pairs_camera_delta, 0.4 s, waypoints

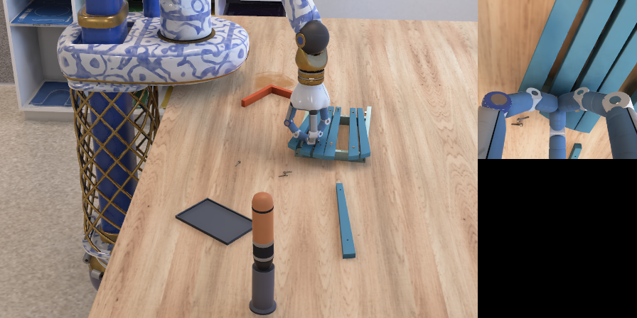R 163 -42 1864, 0 90 43, 92 17 -36, 0, tips 0 -8 133, 7 4 133, -7 4 133. Base. Camera 903, 0 -88 -48

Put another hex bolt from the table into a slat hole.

position x=+0 y=+0 z=+0 rotation rx=+0.1 ry=-0.1 rz=+0.0 grip=+3 thumb thumb_x=+0 thumb_y=-2 thumb_z=+0 index index_x=+2 index_y=+1 index_z=+0 middle middle_x=-2 middle_y=+1 middle_z=+0
